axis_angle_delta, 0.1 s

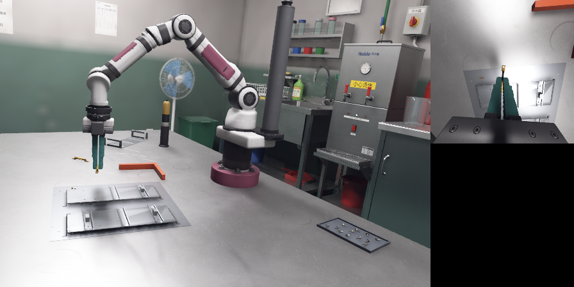R 450 -84 69, -1 -1 -100, -94 35 0, 3. Camera 711 862 376, -57 -79 -22, -82 56 10

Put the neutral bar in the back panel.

position: 1.8 4.5 -1.0; rotation: 0.08 -0.04 1.00 5.5; gripper: 0.4
